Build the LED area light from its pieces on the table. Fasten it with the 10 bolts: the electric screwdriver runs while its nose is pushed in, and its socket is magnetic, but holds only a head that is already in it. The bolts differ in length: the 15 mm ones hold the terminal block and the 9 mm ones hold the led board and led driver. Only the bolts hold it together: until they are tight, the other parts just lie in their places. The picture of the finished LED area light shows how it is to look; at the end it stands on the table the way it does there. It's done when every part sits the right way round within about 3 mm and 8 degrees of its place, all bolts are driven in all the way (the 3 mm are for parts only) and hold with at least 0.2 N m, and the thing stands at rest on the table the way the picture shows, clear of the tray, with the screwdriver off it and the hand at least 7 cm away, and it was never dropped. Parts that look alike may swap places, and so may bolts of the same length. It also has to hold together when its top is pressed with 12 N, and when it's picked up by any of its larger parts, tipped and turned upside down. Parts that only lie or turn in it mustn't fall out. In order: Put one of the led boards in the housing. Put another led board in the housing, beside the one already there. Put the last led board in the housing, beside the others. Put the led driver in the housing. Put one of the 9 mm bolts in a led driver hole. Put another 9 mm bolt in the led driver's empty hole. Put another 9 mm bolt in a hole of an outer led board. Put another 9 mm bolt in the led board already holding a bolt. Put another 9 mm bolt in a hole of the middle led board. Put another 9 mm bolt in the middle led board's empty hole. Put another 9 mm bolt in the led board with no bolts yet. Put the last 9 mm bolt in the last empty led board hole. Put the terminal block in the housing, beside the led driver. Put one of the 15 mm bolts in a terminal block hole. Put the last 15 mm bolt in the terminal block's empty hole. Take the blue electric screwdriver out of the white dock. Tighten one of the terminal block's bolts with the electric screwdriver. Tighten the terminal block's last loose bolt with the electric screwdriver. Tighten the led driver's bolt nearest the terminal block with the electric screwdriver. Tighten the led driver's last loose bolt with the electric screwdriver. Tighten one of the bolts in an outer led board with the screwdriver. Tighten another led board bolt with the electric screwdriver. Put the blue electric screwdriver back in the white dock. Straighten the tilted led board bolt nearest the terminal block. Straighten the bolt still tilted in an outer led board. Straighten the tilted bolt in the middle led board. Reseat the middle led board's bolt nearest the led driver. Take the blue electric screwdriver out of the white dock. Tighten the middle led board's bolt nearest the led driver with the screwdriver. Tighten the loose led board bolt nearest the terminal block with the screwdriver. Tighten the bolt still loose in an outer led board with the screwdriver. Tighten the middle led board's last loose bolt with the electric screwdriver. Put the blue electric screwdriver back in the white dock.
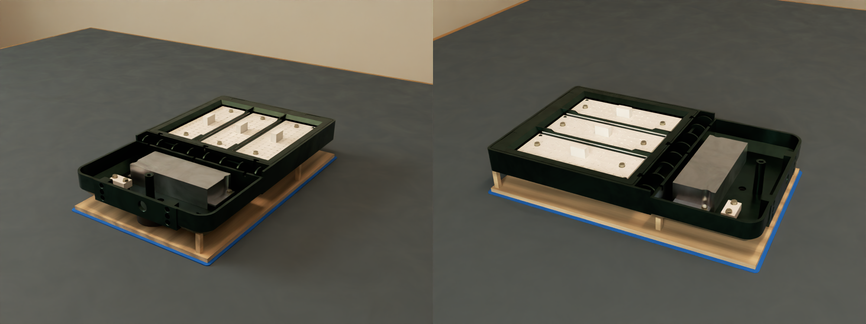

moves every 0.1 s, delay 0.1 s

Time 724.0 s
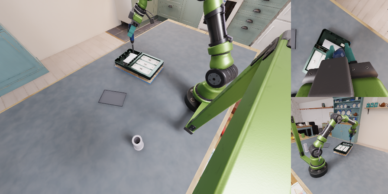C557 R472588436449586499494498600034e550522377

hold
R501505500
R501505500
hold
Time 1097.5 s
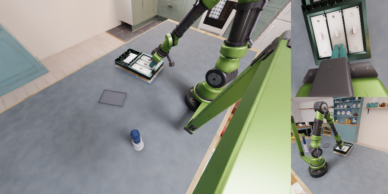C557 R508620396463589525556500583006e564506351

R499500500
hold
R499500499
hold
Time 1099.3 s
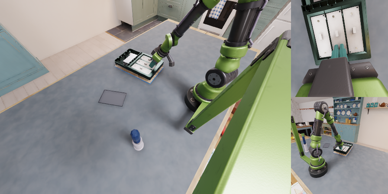C557 R508620396463589525556500583006e564506352

hold
hold
hold
hold
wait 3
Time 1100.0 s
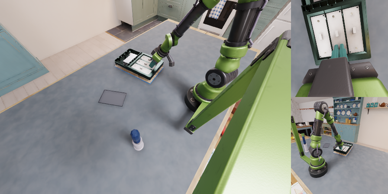C557 R508620396463589525556500583006e564506352

hold
R499501499
hold
R500500499
R500500499500500500515
R500500500500500500504
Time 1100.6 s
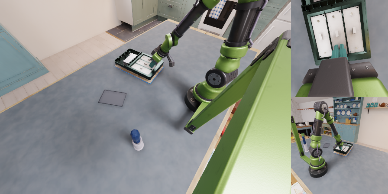C557 R508620396463589525556500583006e564506351

hold
hold
hold
hold
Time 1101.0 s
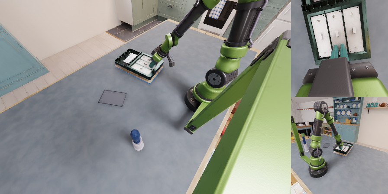C557 R508620396463589525556500583014e564506351

hold
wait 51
R500496499
R500492499
R499487501499502500500
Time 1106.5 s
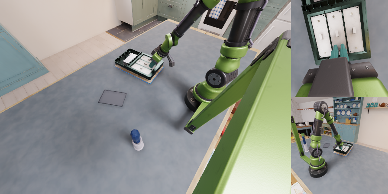C557 R508619396463589525556500583010e564506351

R497485503498505500500
R494488506497512498500
R492494509496519497500
R491498511495523497500
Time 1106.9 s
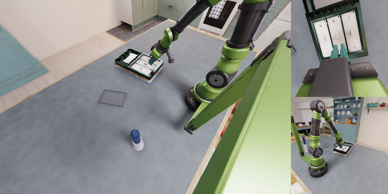C557 R507614397466590526563502577010e564505346

R490499512495527497500
R489499512496530497505
R488499512498530498500
R489499512499530498500
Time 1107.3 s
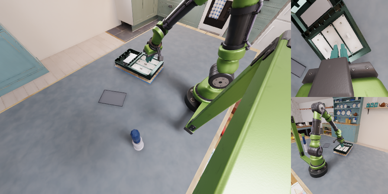C557 R502613402481594530588502548010e555507345

R489499512500531498500
R488499511501531498497
R488498510501530498500
R489498510502530499500
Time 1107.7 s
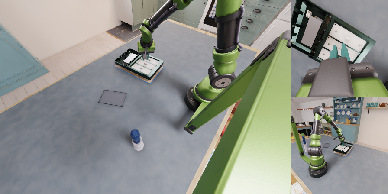C557 R498613407499594534600499504015e542512344

R490497510504530499500
R490498510505528499500
R490501509506525499500
R492505507505519499500
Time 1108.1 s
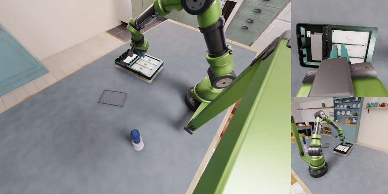C557 R493611412516592535592498461012e530519342

R495510504503511499500
R498511502502505500500
R500507500
hold
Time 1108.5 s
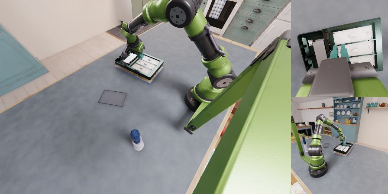C557 R491615414525590536582500443012e522526342

hold
hold
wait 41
R500500500501501499500
R499500499504504496500
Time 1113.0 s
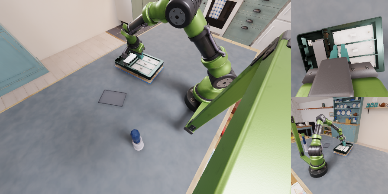C557 R491615414524590536583500444012e522526342

R499500497507506493500
R498501496509508492500
R498501496511509491500
R498502495512509491500
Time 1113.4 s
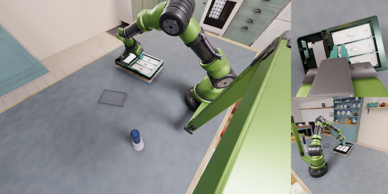C557 R490615413535584541578499437012e517531339

R498503495511507492500
R498504497508505494500
R499505499504503496500
R499505500
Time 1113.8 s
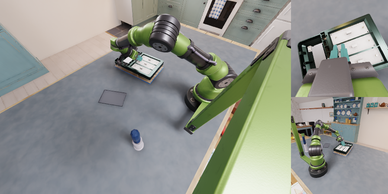C557 R489617411549572549570500429012e510540333

R500504500
R500504500
R500503500
hold
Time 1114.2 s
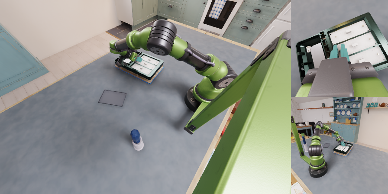C557 R489618411551571549570500428012e509542334

hold
R500500500500500500488
hold
hold
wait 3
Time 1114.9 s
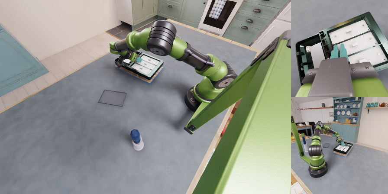C557 R489619411551571549570500428006e509543334

hold
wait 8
R500500500498500503500
R500501501496500505500
R500501501494500506500
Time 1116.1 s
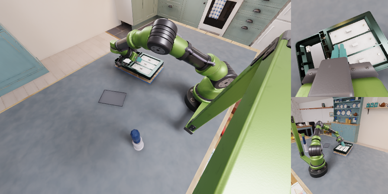C557 R489619411549573548570500428006e509542334

R500501501494500506500
R501501501494500506500
R501501501494500506500
R501501501494500506500
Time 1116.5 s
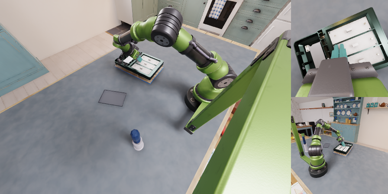C557 R490619411542581540569500428006e512537337

R501501501494500506500
R501500501494500506500
R500500501494500506500
R500500501494500506500
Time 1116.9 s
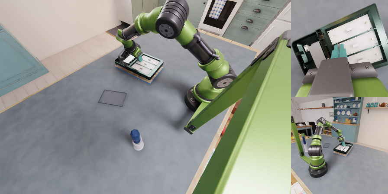C557 R490619411534588533570500428006e516533341

R501500501495500506500
R501500501495500506500
R500500501495500505500
hold
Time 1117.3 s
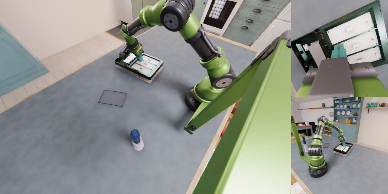C557 R490620412526593525569500428006e520529345

R500500500
hold
R500500500500500501500
hold
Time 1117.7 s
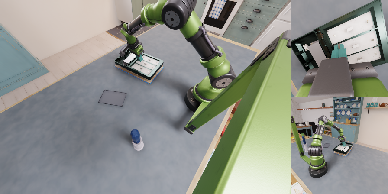C557 R490620412525594524570500428006e520528346

hold
hold
hold
hold
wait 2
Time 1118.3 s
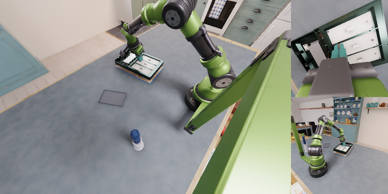C557 R490620412524594524570500428006e521528346

hold
hold
hold
hold
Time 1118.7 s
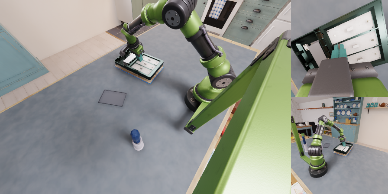C557 R490619412524594524570500428006e521528346

hold
hold
hold
hold
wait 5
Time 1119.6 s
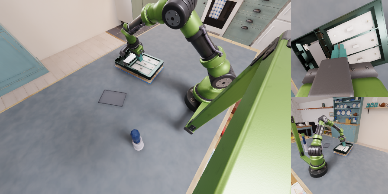C557 R490620412524594524570500428006e521528346

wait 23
R500501500
hold
R499502499
hold
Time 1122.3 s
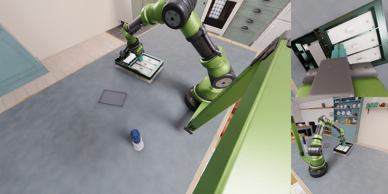C557 R490620412524594524570500428006e521528346

R500501500
R501501500
hold
R500500500
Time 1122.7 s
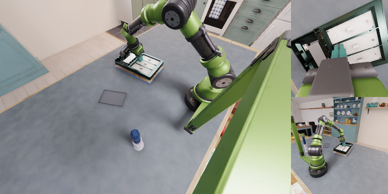C557 R490620412524594524570500428006e521528346

R499500500
hold
hold
R500500500
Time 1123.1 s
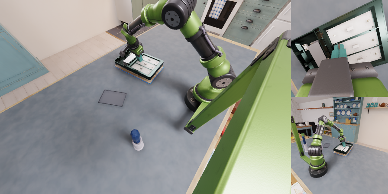C557 R490620412524594524570500428006e521528346

hold
R500500501
hold
hold
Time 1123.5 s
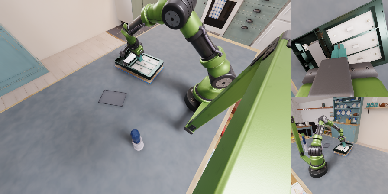C557 R490620412524594524570500428006e521528346

R500500500
hold
R501500500
hold
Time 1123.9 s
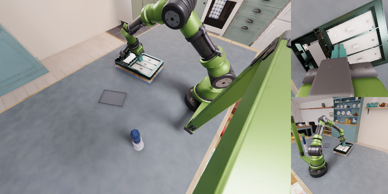C557 R490620412524594524570500428006e521528346

R500500500
R499500500
hold
R500500500
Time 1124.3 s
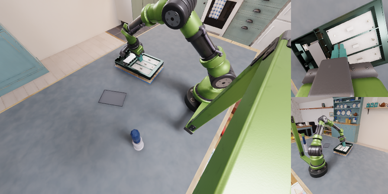C557 R490620412524594524569500428006e521528346

hold
hold
R500501500
hold
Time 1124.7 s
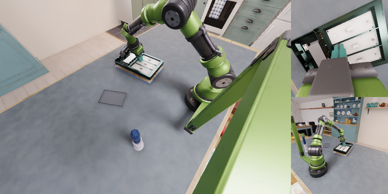C557 R490620412524594524570500428006e521528346

hold
hold
hold
hold
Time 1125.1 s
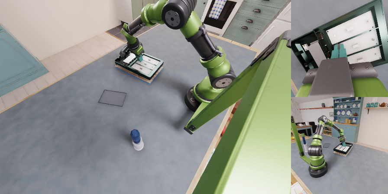C557 R490620412524594524570500428006e521528346

hold
hold
hold
hold
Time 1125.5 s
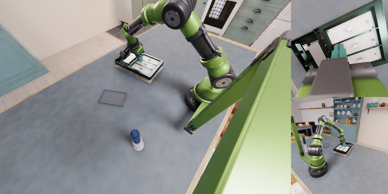C557 R490620412524594524570500428006e521528346

hold
hold
hold
hold
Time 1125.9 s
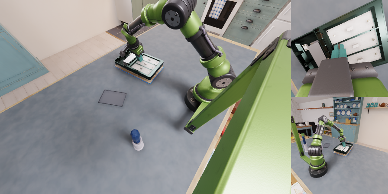C557 R490620412524594524570500428006e521528346

hold
R499501500
hold
R499500500
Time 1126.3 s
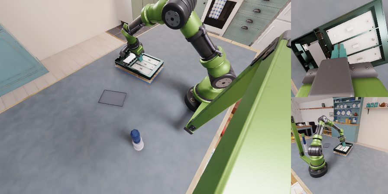C557 R490620412524594524569500428006e521528346

R499500500500500500515
R499500500500500500505
hold
hold
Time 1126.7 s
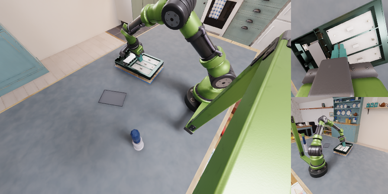C557 R490620412525594524569500428008e520528346

hold
hold
hold
hold
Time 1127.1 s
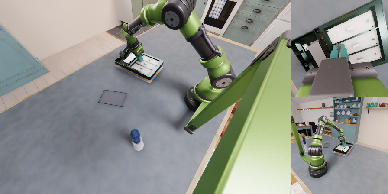C557 R490620412524594524570500428011e520529346

hold
hold
hold
hold
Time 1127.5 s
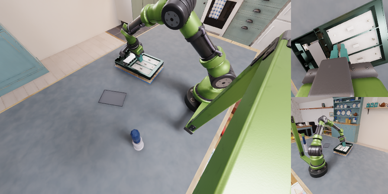C557 R490620412524594524569500428011e520529346

hold
hold
hold
hold
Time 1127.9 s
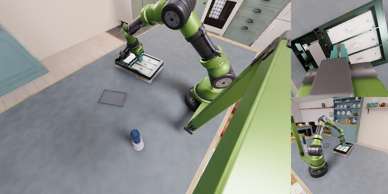C557 R490620412524594524569500428011e520528346

hold
hold
hold
hold
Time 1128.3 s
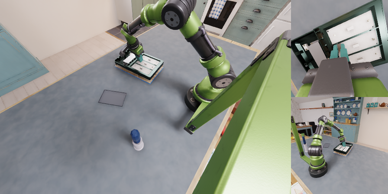C557 R490620412524594524569500428011e520528346

hold
hold
hold
hold
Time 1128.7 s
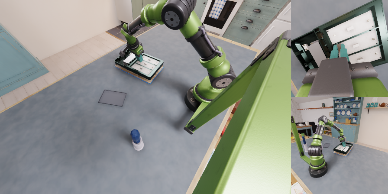C557 R490620412524594524569500428011e520528346

hold
hold
hold
hold
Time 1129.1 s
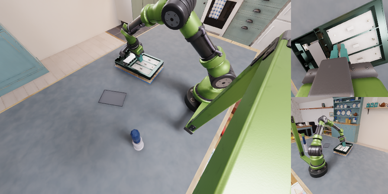C557 R490620412524594524569500428011e520528346

hold
hold
hold
hold
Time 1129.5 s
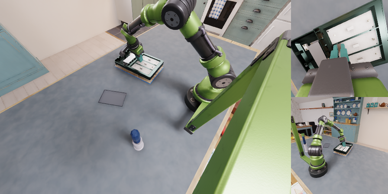C557 R490620412524594524569500428011e520528346

hold
hold
hold
hold
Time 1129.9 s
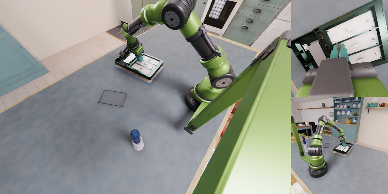C557 R490620412524594524569500428011e520528346

hold
hold
hold
hold
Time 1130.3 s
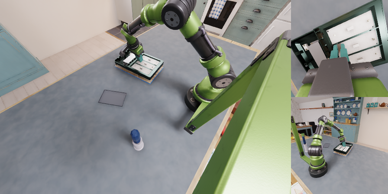C557 R490620412524594524569500428011e520528346

hold
hold
hold
hold
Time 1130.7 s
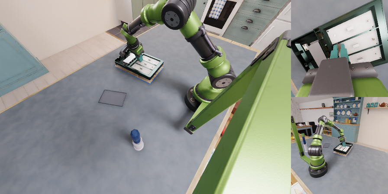C557 R490620412524594524569500428011e520528346

hold
hold
hold
hold
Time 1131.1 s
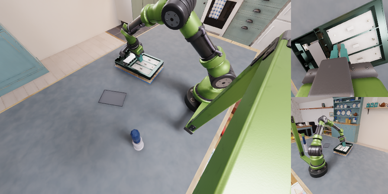C557 R490620412524594524569500428011e520528346

hold
hold
hold
hold
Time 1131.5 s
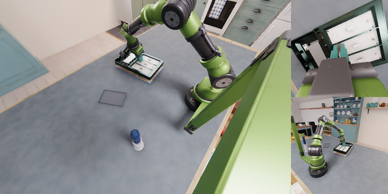C557 R490620412524594524569500428011e520528346

hold
R500500500500500500489
hold
hold
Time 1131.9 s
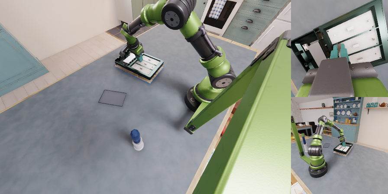C557 R490620412524594524569500428011e520528346

hold
hold
hold
hold
